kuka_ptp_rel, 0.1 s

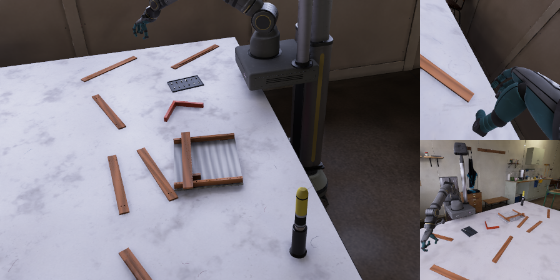R joints 24 51 -14 68 16 23 18, 598 -327 875, 19 15 -97, 58 -82 -1, 33, tips 13 8 93, 13 72 96, 6 37 62. Torso joints 512. Base. Camera 559 1836 1802, -10 -80 -59, -98 17 -6

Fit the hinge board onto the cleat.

PTP_REL {A1 2.22, A2 3.66, A3 2.88, A4 -4.05, A5 1.51, A6 -0.62, A7 -1.47}
GRIP(29.4)
SET_thumb({thumb_x 0.1, thumb_y 2.0, thumb_z -1.1})
SET_index({index_x 0.0, index_y -2.6, index_z -1.3})
SET_middle({middle_x 0.0, middle_y 0.0, middle_z -2.1})
